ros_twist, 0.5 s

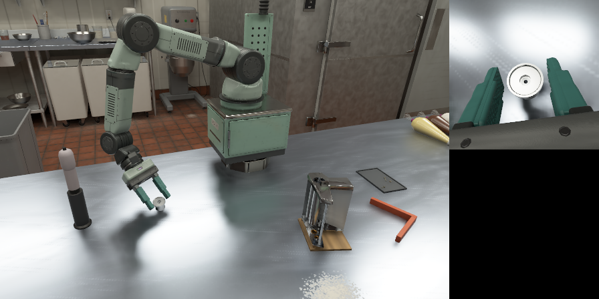R 201 -381 34, 61 41 -68, 41 -90 -18, 50. Camera 975 -466 579, -84 32 -44, 35 94 1

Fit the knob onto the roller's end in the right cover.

twist: {linear: {x: -0.011, y: -0.006, z: 0.053}, angular: {x: 0.00, y: 0.00, z: 0.00}}
gripper: {position: 0.050}
